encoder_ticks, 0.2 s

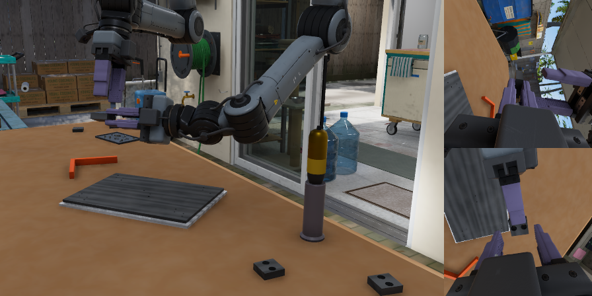R joints -14 2 -14 119 -26 -84 -74, 384 -108 256, 31 14 -94, 86 39 34, 56. L joints -3 -4 -7 63 -60 12 43, 394 -82 209, 41 -91 -1, -31 -15 94, 12. Torso joints 648. Base. Camera 1005 689 400, -76 -60 -26, -62 78 1
1888,2073,1893,3397,1748,1092,1208,56,2017,2007,1964,2764,1363,2179,2536,12,648,0,0,2048

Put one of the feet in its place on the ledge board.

1897,2075,1893,3372,1751,1109,1212,56,2018,2007,1964,2764,1363,2180,2536,0,648,0,0,2048
